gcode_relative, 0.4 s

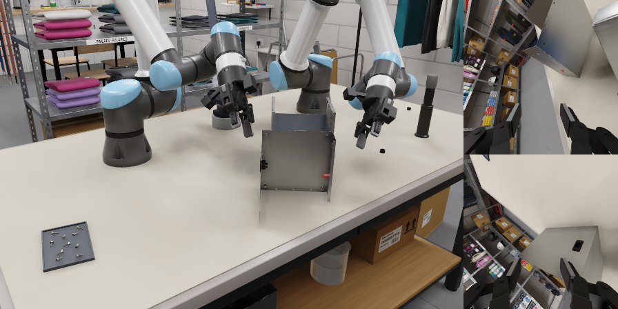R 463 -281 191, 67 -31 -68, -25 76 -59, 61. L 623 7 145, 41 -76 -51, -67 14 -73, 60. Camera 1220 -866 521, -74 54 -39, 59 80 0

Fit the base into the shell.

T1 G91 G1 X-1.8 Y0.8 Z-26.8 A-7.5 B-3.5 C10.9 S60.7
T2 G91 G1 X10.2 Y-41.2 Z-27.6 A0.8 B-8.5 C-13.3 S60.4
